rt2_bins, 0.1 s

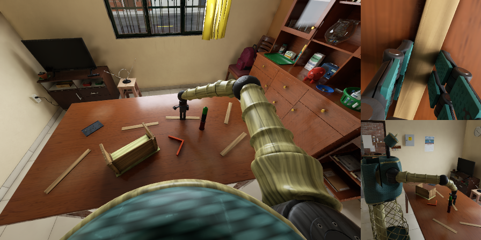R 896 -174 19, 0 0 -100, 98 -19 0, 31. Base. Head -10 48. Camera 128 -15 838, 66 -12 -74, -18 -98 0

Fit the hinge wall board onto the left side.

0 128 129 131 128 128 128 192 128 128 128 128 128
